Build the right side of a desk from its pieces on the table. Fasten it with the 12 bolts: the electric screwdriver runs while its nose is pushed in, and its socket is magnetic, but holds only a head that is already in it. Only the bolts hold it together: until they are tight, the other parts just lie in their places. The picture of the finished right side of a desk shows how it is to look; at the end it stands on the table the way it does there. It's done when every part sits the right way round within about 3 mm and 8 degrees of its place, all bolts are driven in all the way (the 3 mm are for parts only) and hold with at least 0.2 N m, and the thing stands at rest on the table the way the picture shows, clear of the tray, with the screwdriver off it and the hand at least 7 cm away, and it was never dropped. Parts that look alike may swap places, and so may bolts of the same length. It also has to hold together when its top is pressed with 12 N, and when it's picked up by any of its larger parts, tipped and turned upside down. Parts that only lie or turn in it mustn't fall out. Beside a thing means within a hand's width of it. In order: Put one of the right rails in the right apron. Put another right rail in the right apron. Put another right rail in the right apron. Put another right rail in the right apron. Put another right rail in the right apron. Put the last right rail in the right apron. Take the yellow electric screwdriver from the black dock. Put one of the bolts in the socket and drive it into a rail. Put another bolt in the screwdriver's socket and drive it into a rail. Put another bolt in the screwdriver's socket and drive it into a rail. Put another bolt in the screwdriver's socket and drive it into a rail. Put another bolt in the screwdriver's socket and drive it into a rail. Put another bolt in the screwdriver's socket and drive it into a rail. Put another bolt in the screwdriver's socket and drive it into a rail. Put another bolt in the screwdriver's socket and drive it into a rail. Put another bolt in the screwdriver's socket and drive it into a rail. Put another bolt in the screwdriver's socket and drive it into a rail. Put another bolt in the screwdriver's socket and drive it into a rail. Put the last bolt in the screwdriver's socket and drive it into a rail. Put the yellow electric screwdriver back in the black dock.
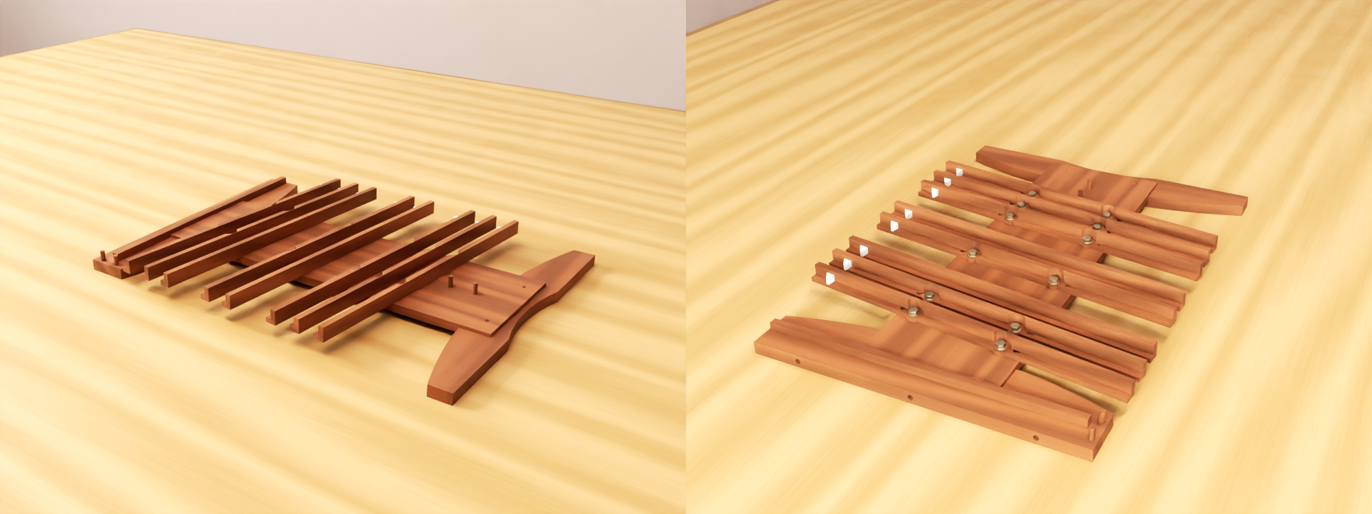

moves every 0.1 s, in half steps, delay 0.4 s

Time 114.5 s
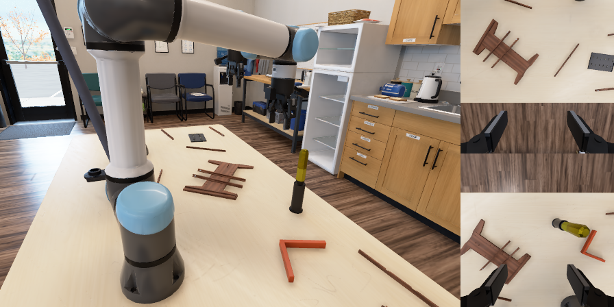C522 R544559465500600499539499408085 L506539557500600500461500592085

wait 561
R502502496500498500500 L497504501
R508508482500490500500 L490520509500506500500
R517516462500482500500 L481540518500510500500
R528526440500472500500 L469560526500516500500
R535532426500464500500 L460574532500520500460
R538536418500462500500 L456582535500520500460
R541538416500460500500 L454586539501520498460
R543536418498460499500 L453586538501522498469
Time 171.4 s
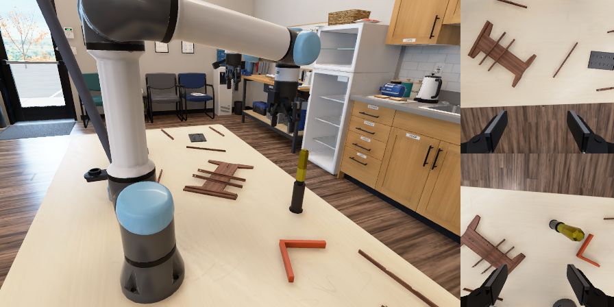C522 R547562459500600499548500412085 L503545560500600500466500594085

R546536420499460497500 L450586539502522501500
R550538421499460497500 L453582538502522501500
R554540421498462499500 L458580536501522498500
R557540420498462499500 L455584537501522498500
R558538423498462499500 L453586538502522501500
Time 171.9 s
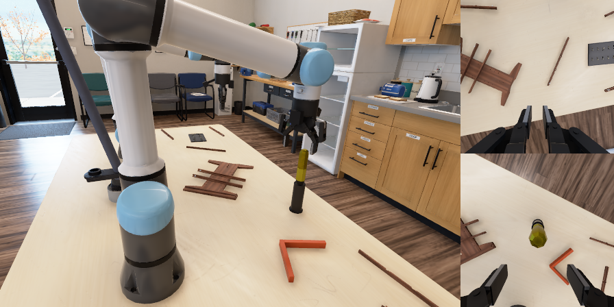C522 R558572437499600500577500436085 L491568570500600499486501599020

R555538424498462499500 L453586536502522501500
R555540424499462497500 L456586535501522498500
R553540423499462497500 L461580535501520498500
R553538423498464499500 L469572530502516501500
R555538424500464500500 L482562521502510501500
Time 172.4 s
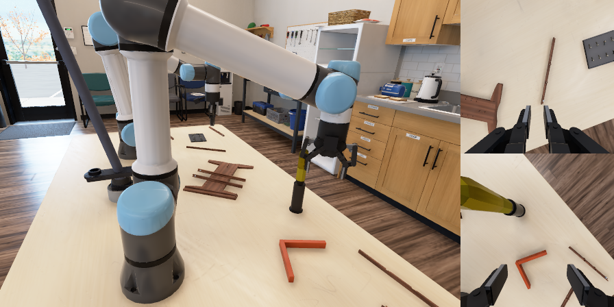C522 R573582416499600500595501468085 L478591580500600499507501600020

R557540425501462498460 L492552509
R560540428499462497460 L497538503
R564540430498462499460 L498524499
R565542432498462499469 L500510500
R564542434499462497500
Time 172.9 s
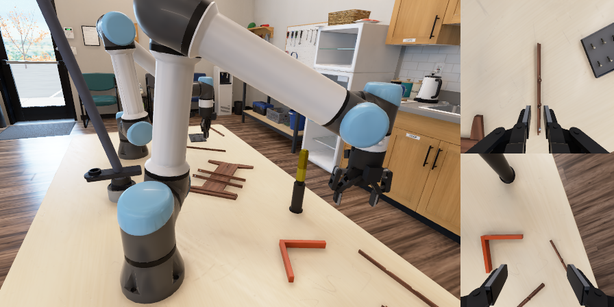C522 R588593395499600500600501503085 L470611587500600499521501598020

R557540444499464497500
R547542453501470498500
R527544473501484498500
R514544489
R503536497498500499500
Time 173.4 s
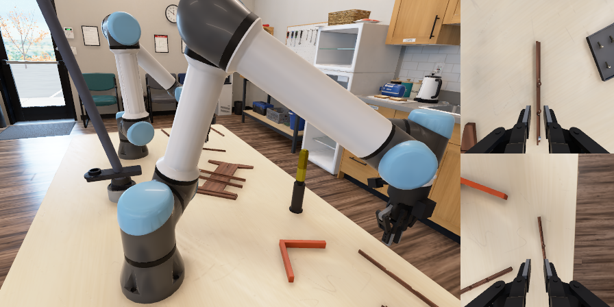C522 R605604376499600500592501539020 L470615588500600500521500598020

R501522498
R502510501
hold
hold
hold
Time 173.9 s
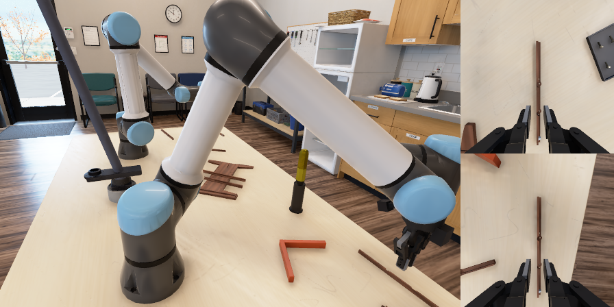C522 R610615370499600500588501548020 L470615587500600500521500598020

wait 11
L500514500
L500532500
L498540499
L501534498
L502526501
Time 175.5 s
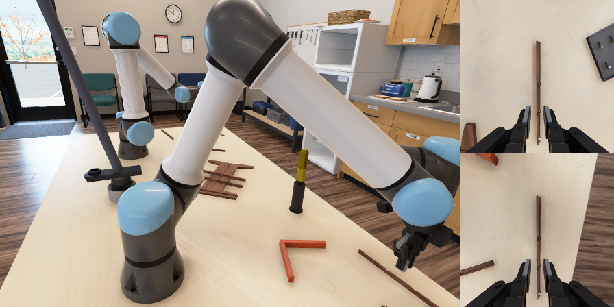C522 R610615371500600500588500548020 L470615588500600500521500598020

L500520500
L500512500
hold
hold
hold
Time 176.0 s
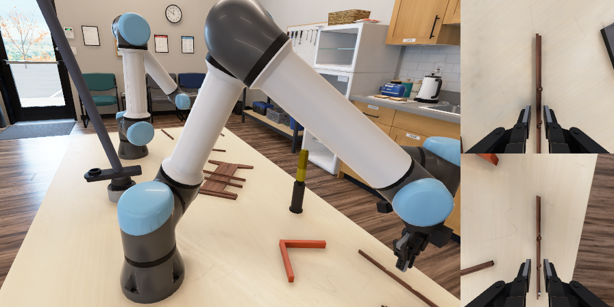C522 R610615371500600500588500548020 L470624588500600500521501598020

hold
hold
L499500502500500500486
hold
hold
L502502501500500500497
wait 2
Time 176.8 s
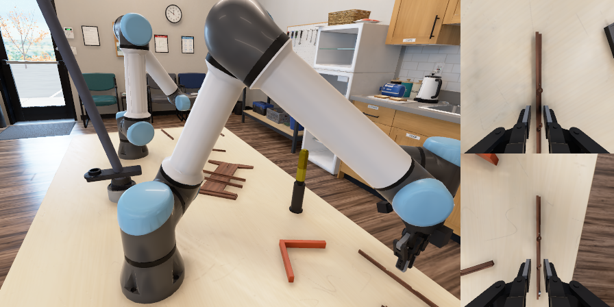C522 R610615371500600500588500548020 L470625587500600500521500598020

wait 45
L500494500
L500476500
L501456498
L502444490500498500500
L506446481500488500500
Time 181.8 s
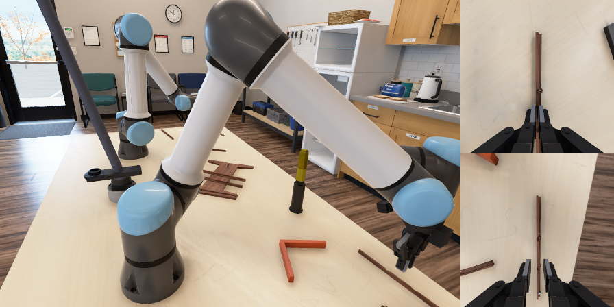C522 R610615371500600500588500548020 L470625588500600499521501598003

L514462473500462500500
L519480462499440502500
L521492452499430502500
L522498444500428500500
L525500443500428500500
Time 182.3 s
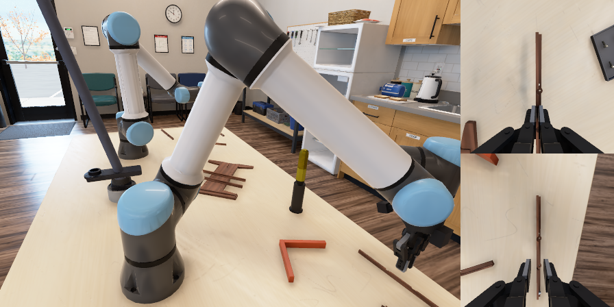C522 R610615371500600500588500548020 L470614585500600500517500599003

L527498444500428500500
L524498445500428500500
L525498443498426499500
L525498443498426499500
L525500443498426499500
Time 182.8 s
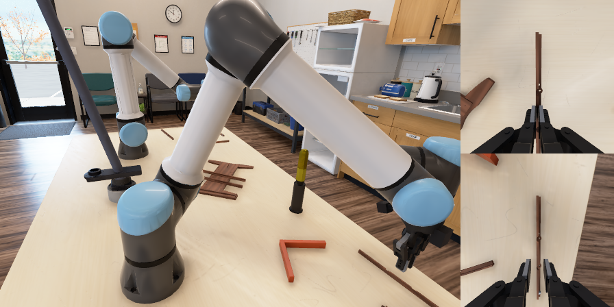C522 R610615371500600500588500548020 L476611572500600500455500589003

L527498444500428500500
L524500445500428500500
L524498445498428499500
L524498445498426499500
L526496446500428500500
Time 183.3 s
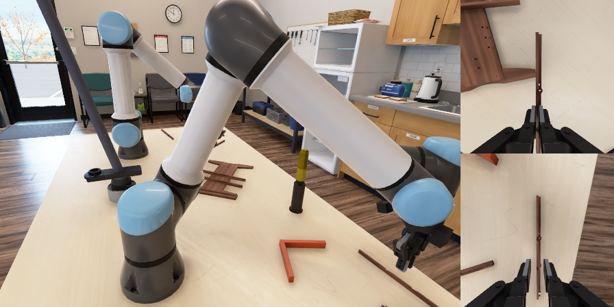C522 R610615371500600500588500548020 L483611557500600500408500540003

L527498444500428500500
L525498443501426498500
L522500444499426497500
L524500445498428499500
L523504447500430500500
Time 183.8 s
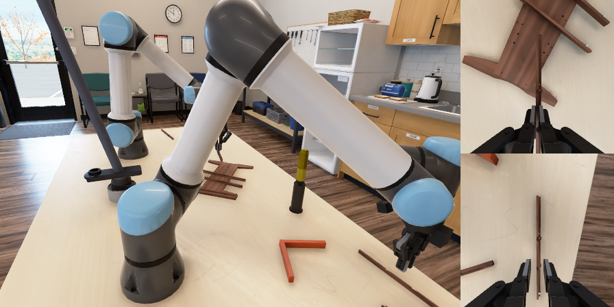C522 R610615371500600500588500548020 L490610542499600500404499473003

L519508456500440500500
L514518469498454499500
L508532482498476499500
L503540493
L502536496
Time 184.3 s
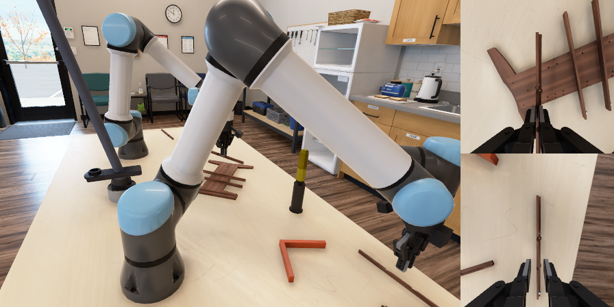C522 R610615371500600500588500548020 L496610528499600500438500422003

L501524498
L500510500
hold
hold
hold
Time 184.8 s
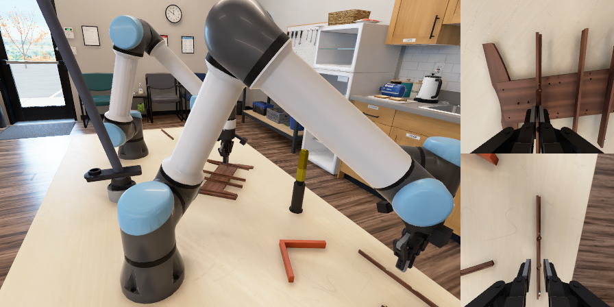C522 R610615371500600500588500548020 L499619521499600500461500408003

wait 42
L500502500
L502502501501498498500
L502502501
L500502500
L500504500
hold
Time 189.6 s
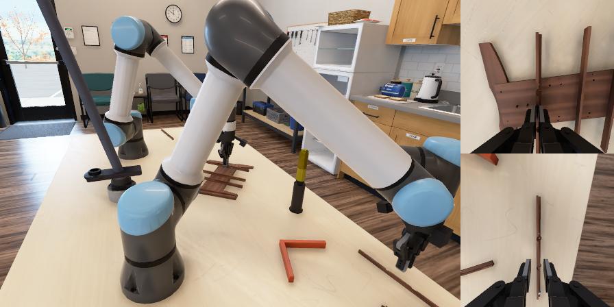C522 R610615371500600500588500548020 L499620521500600500461500408003

hold
L500502500
hold
L501502498
L503502499
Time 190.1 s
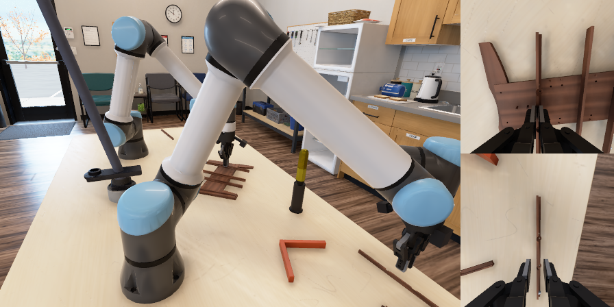C522 R610615371500600500588500548020 L499621522500600500462500408003

hold
L500502500
L500502500
L500502500
L500502500
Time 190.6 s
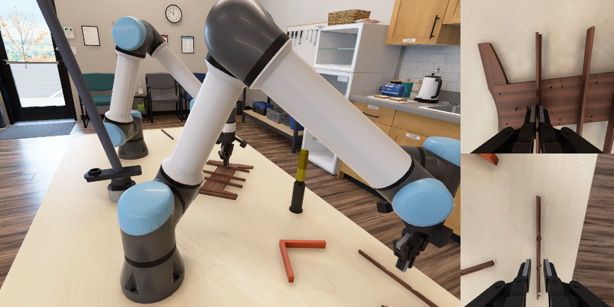C522 R610615371500600500588500548020 L500621521500600500462500408003

L500504500
hold
hold
L500502500
hold
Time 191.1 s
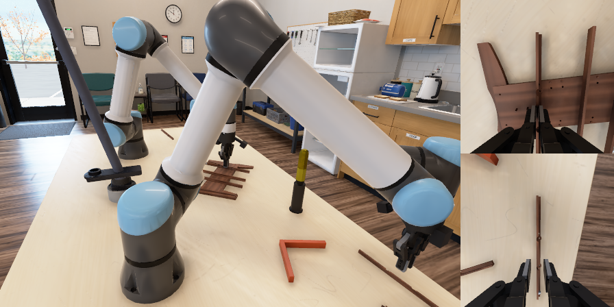C522 R610615371500600500588500548020 L500622521500600500462500408003

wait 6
L502502501
hold
L500504500
hold
hold
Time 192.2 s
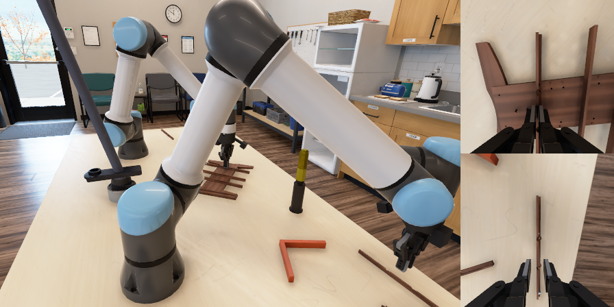C522 R610615371500600500588500548020 L500622521500600500462500408003

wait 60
R500504500
R500522500
R501536498
R503538499
R503532499
R500524500
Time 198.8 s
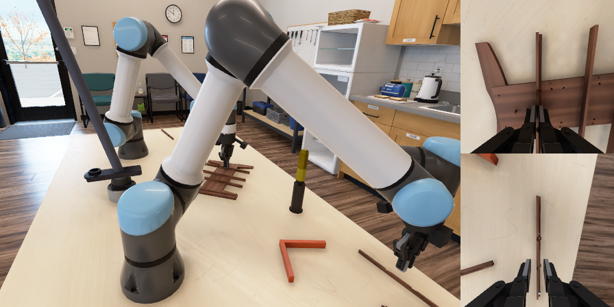C522 R610616371500600500588500548020 L500623521500600500462500408003

R498518499
hold
R500502500
hold
hold
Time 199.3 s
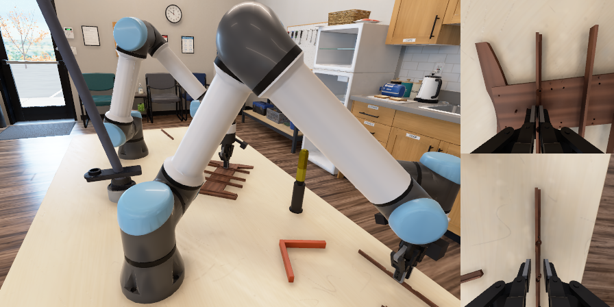C522 R611624370499600500588501548020 L500623521500600500462500408003

hold
hold
R500500500500500500486
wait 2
R500500500500500500497
hold
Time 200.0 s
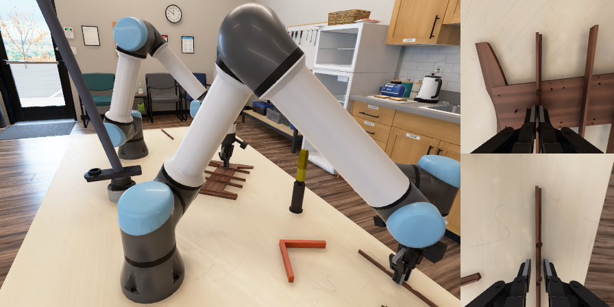C522 R611625370500600500588500548020 L500623521500600500462500408003

hold
hold
hold
hold
hold
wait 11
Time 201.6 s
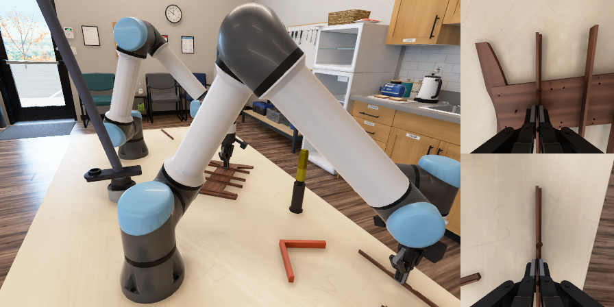C522 R611625370500600500588500548003 L500623521500600500462500408003

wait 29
L500504500500500500503
hold
L500500500
L500486500
R500494500 L498470499
R500474500 L493452495500502500500
R497454501 L479448489500508500500
R491442505 L448460475500524500500
R476448516500508500500 L420480463502536501512
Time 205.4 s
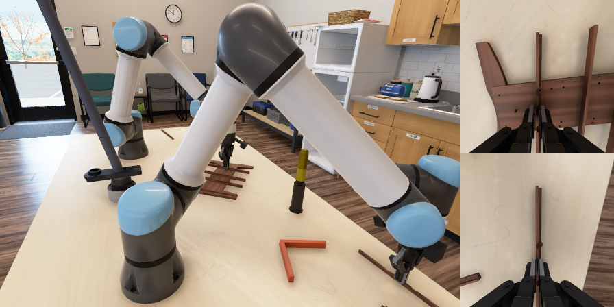C522 R611625370500600500588500548003 L500622521500600500462500408008

R448464529500524500500 L412490457501540503500
R425482541499538502500 L412492457499540502500
R416492548499544502500 L408494455499540502500
R414496552500544500500 L406494454499540502500
R411498553500544500500 L406494454499540502500
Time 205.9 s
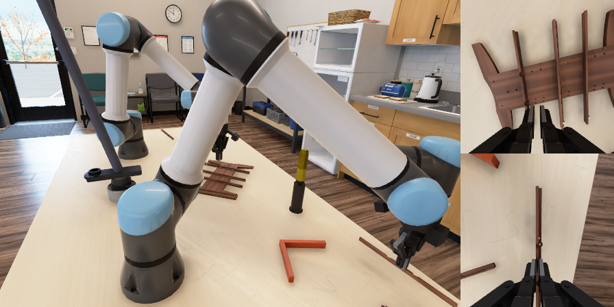C522 R608614372500600500589500546003 L489611516501600501447501415013

R409500552499544502500 L406494456499540502500
R408500551501544503500 L405492458499540502500
R407500553501544503500 L406492461499540502500
R408498556502542501500 L408494462499538502500
R410498556500542500500 L412498461499538502500
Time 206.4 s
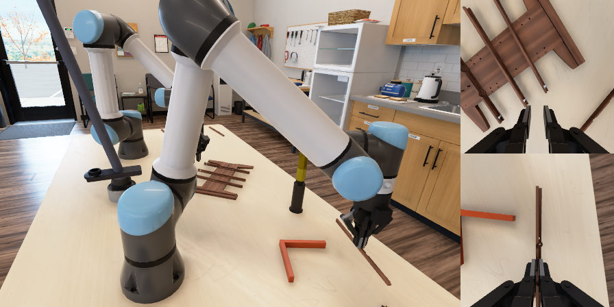C522 R586611385501600499600499508003 L464609504501600501420501441020

R410496561499544502500 L418502462497536501500
R414496562501544503500 L434510467499532502500
R417498564501544503500 L459524478499518502500
R421500566501544503500 L481536487499506502500
R422498568501544503500 L493532495
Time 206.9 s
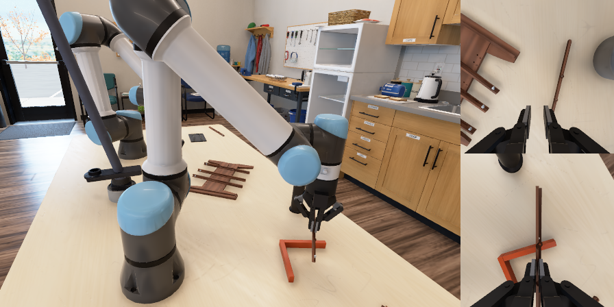C522 R561611399501600500595499468003 L439608493501600501403501474020

R425496572502544501500 L498520499
R428498575502544501500 L500508500
R430500579501544503500
R433500584501544503500
R438498586502544501500
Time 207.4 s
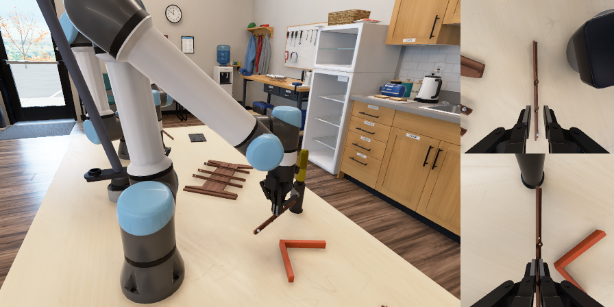C522 R538611417500600499573499432003 L429614488500600500401500489020

R442500586502544501500
R444500587504542502500
R444500587504542502500
R444500589501542503500
R444502589501542503500
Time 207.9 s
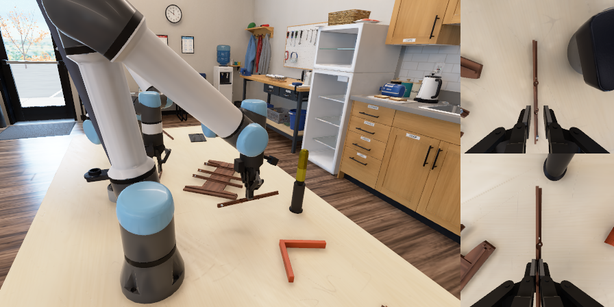C522 R519610439501600499538498408003 L429615488500600500401500489020

R443500591502544501500
R443500591502544501500
R446502588504542502500
R454508574504536502500
R464516556502528501500
